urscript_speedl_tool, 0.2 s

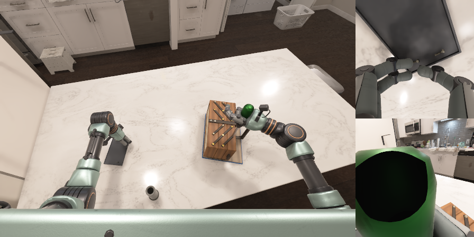R 194 487 382, -82 4 57, 57 1 82, 0, tips 0 6 136, 12 -31 59, -12 -31 61. L -289 772 373, 10 99 7, -77 3 64, 7, tips 0 13 129, 12 -11 130, -12 -11 131. Base. Head 0 56. Camera 786, 0 83 56, 100 0 0

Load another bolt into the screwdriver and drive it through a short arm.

speedl(in_tool([0.000, 0.000, 0.000, 0.00, 0.00, 0.00]), a=5) # right
rq_move(255) # right
set_thumb([0.000, 0.000, 0.000]) # right
set_index([0.000, 0.000, 0.000]) # right
set_middle([0.000, 0.000, 0.000]) # right
speedl(in_tool([0.002, -0.001, 0.020, 0.00, 0.00, 0.00]), a=5) # left
rq_move(242) # left
set_thumb([0.000, 0.000, 0.000]) # left
set_index([0.000, 0.000, 0.000]) # left
set_middle([0.000, 0.000, 0.000]) # left
set_base([0.000, 0.000, 0.00])
set_head([0.00, 0.00])
